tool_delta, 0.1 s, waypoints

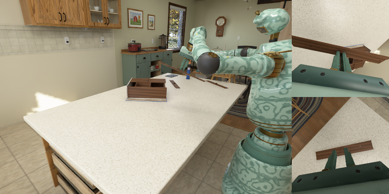R 745 356 1674, 41 91 13, 29 0 -96, 24. L 226 185 998, -29 93 24, -90 -35 25, 7. Base. Camera 1240, 0 35 94, 100 0 0

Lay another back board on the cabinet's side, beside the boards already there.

R493500514500500500500 L500500500501500500494 B500500500
